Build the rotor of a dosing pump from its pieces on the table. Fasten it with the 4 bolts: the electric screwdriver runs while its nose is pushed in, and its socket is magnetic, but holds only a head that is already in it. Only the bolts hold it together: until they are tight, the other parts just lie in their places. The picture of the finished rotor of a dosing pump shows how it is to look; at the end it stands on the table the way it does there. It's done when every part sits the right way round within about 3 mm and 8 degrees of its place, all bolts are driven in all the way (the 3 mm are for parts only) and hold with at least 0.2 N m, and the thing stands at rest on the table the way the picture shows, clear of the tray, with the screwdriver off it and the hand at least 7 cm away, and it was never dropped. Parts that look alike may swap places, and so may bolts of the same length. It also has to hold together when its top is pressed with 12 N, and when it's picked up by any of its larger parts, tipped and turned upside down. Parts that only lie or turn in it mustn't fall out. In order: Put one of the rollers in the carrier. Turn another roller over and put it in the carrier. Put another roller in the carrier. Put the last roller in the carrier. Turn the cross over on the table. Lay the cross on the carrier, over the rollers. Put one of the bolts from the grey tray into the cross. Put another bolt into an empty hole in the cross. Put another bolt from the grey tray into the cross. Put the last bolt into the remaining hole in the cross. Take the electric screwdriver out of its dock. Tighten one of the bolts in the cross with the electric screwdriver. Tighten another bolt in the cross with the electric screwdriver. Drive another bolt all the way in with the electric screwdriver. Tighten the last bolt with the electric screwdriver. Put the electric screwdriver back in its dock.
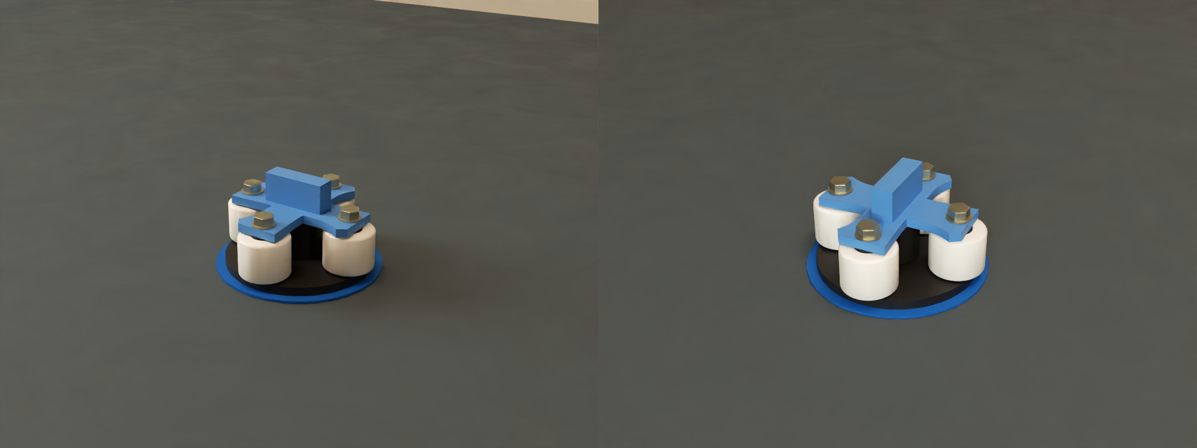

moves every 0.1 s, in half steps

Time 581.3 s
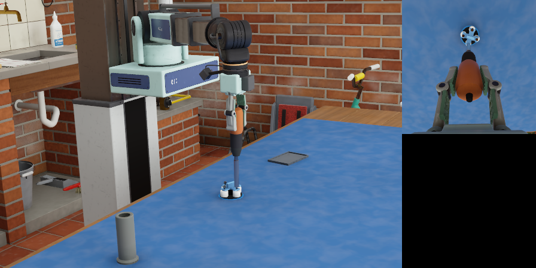C515 R519606673500600505555495584037e511550694

R499498514494500499500
R497498514494500497500
hold
R499500506
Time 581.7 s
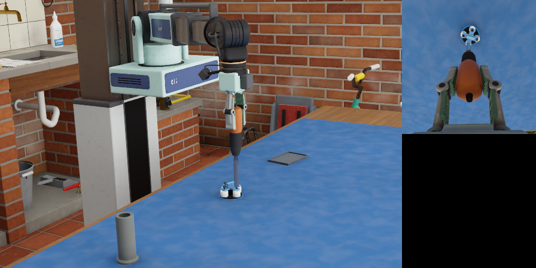C515 R519606676501600501555499584037e510550699

R500504502
R502506500
R500508500
R500510500
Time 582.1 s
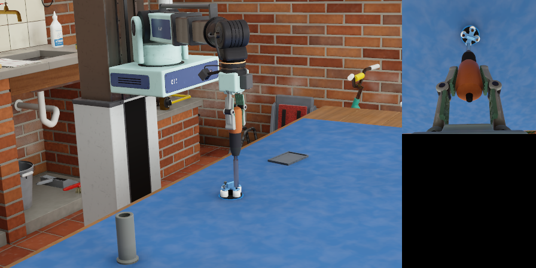C515 R519606676501600500555499584037e510550699

hold
hold
hold
hold
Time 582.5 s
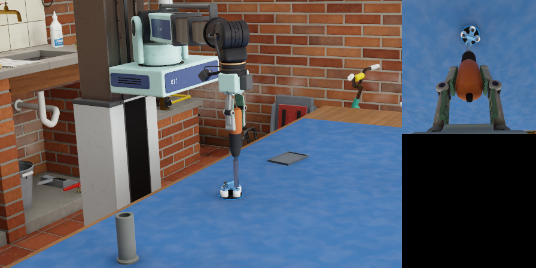C515 R519607676501600500555499584037e510551699

hold
R502508500
hold
hold
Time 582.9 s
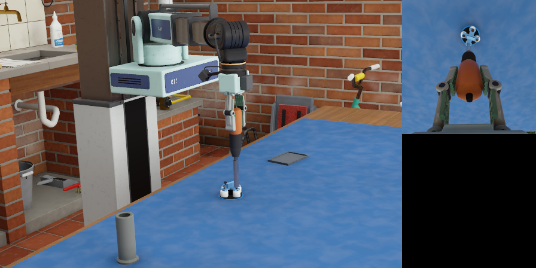C515 R519607676501600500555499584037e510551699

hold
R502506502
hold
hold
